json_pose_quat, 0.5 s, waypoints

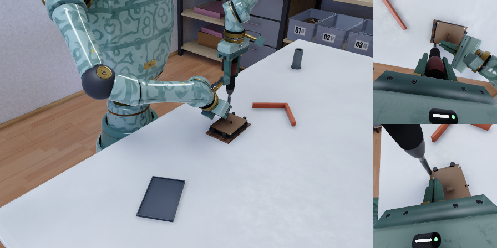R 434 75 802, 0 71 -71, 100 0 0, 2. L 427 109 937, 0 0 -100, 1 -100 0, 34. Base. Camera 1022 -780 1446, -55 62 -55, 75 67 0
{"right": {"position": [0.434, 0.075, 0.802], "rotation": [0.270, -0.653, -0.654, -0.270], "gripper": 0.002}, "left": {"position": [0.427, 0.109, 0.937], "rotation": [0.002, 1.000, 0.003, -0.002], "gripper": 0.034}, "base": [0.000, 0.000, 0.000]}

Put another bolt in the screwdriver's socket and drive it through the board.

{"right": {"position": [0.434, 0.075, 0.800], "rotation": [0.270, -0.654, -0.654, -0.269], "gripper": 0.000}, "left": {"position": [0.426, 0.110, 0.935], "gripper": 0.025}}
